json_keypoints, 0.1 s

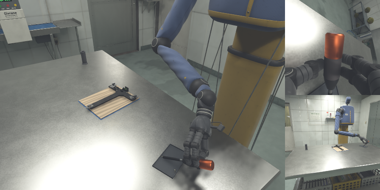R 633 254 72, 66 48 -57, 69 -9 72, 28, tips 0 -26 176, 15 24 177, -15 24 178. Base. Camera 1064 524 669, -48 -69 -54, -82 57 0
{"arm": {"points": [553.2, 196.1, 140.6, 616.5, 255.9, 54.7, 649.4, 251.6, 89.2], "thumb": [0.0, -26.0, 175.6], "index": [15.2, 24.4, 177.4], "middle": [-15.2, 24.2, 177.8]}, "base": [0.0, 0.0, 0.000]}

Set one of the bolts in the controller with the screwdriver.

{"arm": {"points": [553.5, 194.4, 141.7, 622.0, 253.6, 61.2, 644.6, 250.6, 84.9], "thumb": [0.0, -6.5, 168.8], "index": [15.2, 9.9, 172.8], "middle": [-15.2, 9.0, 172.7]}}
